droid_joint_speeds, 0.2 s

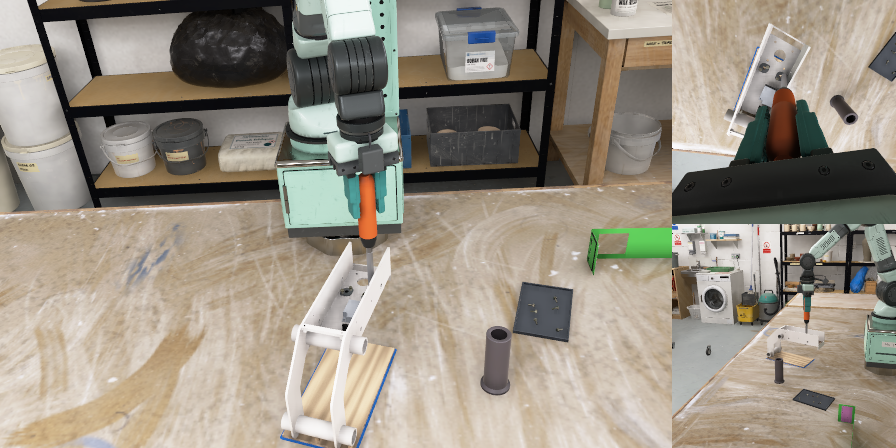R joints -15 16 -3 117 1 47 -8, 388 60 1064, 0 0 -100, -34 94 0, 30. Camera 1247 88 1579, -84 -8 -54, -4 100 -8

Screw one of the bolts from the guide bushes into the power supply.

[-0.01, 0.01, 0.00, -0.03, 0.00, 0.02, 0.01, 1.00]
